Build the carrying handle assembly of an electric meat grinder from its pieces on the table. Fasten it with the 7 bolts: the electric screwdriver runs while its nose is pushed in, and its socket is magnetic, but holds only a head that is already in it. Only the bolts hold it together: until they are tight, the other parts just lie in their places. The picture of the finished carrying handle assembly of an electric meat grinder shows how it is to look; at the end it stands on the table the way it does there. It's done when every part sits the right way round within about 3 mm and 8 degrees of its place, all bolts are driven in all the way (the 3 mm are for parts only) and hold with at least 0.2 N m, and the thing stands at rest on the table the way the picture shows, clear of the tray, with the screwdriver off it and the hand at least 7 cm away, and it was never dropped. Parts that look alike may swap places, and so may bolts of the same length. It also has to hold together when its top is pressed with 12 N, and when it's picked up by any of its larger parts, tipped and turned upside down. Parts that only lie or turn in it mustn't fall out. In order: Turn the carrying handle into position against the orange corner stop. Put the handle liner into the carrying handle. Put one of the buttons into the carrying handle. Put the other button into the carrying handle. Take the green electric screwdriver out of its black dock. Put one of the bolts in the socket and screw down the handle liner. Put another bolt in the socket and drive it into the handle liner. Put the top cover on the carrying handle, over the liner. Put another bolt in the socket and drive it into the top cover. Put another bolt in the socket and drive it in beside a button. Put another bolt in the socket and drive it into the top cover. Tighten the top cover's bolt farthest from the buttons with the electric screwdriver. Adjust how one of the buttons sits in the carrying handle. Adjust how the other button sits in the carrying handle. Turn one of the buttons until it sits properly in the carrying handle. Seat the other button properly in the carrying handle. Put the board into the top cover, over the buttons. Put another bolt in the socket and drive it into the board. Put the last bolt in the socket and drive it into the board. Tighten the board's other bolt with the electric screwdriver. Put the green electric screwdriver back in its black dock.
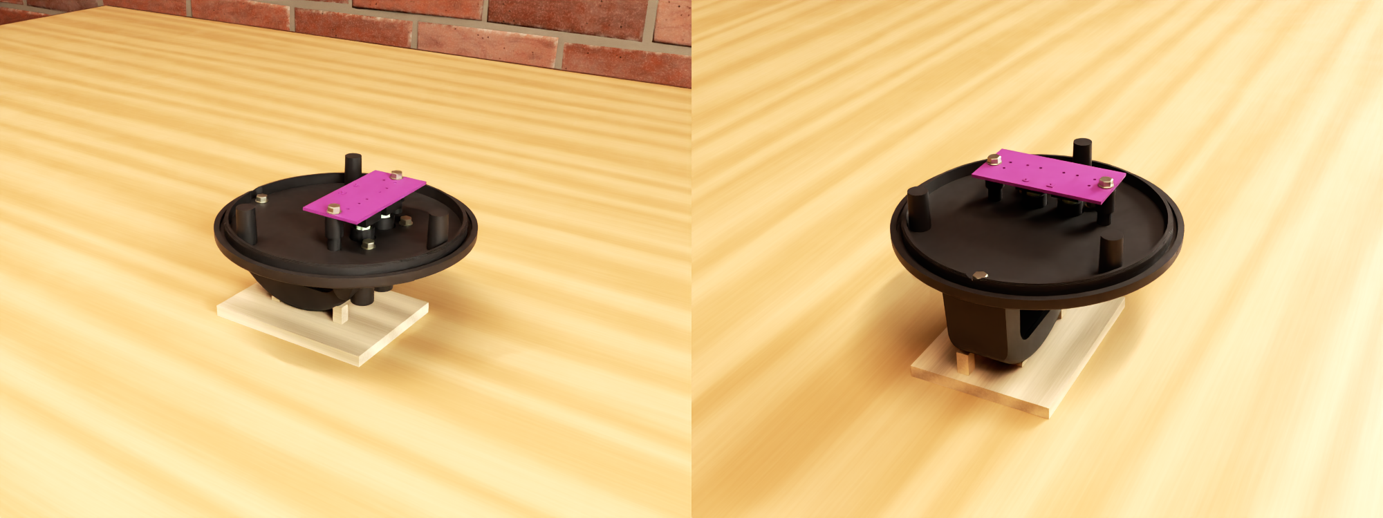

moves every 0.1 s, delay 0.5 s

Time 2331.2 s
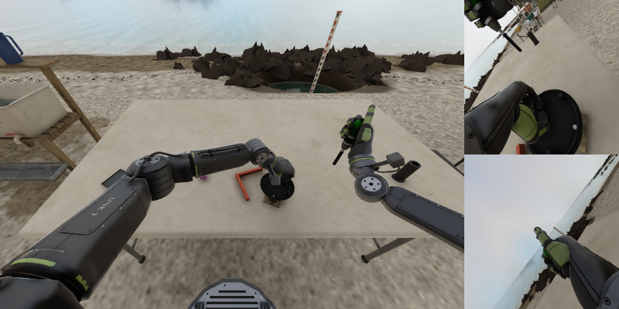C545 R585572363445480581583478551000t568594580i522547583m506536571r488535571l472543574e629575251 L547633345506600502404507473001t518465607i519444608m507455565r490458558l479459552e452578309 E500545

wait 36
Lt500496498
Lt500498499i500502499
Lt500501500i500499500
Lt500503501i500497500
Lt500504500i499496500
Li499495500
Lt500500499m500500501r500500501l500501501
Lt500499500m500501502r500500502
Lm500501505r500501504l500500503
Lm500500506r500501505l500500503
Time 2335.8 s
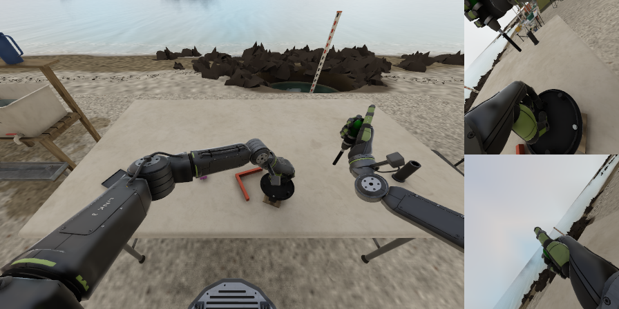C545 R585572363445480581583479551000t568594580i522547583m506536571r488535571l472543574e629575251 L547634345506600502404506473003t518467607i519442608m507455565r490458558l479459552e452578309 E500545

Lm499500506r500501505l500500503
Lm499500504r500501503
Lr500500502l500500502
Lm500500502l501501503
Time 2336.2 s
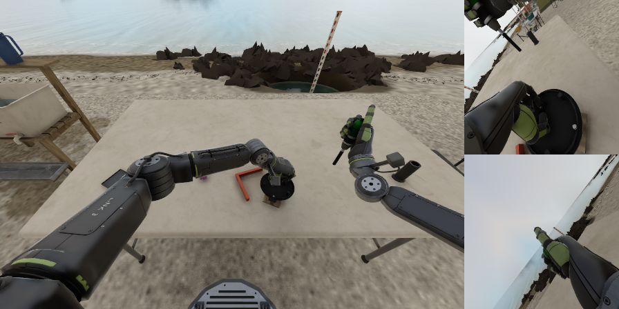C545 R585572363445480581583479551000t568594580i522547583m506536571r488535571l472543574e629575251 L547634345506600502404507473006t518468607i518438608m507456566r490458559l478460553e452578309 E500545

Lr500500501
hold
hold
hold
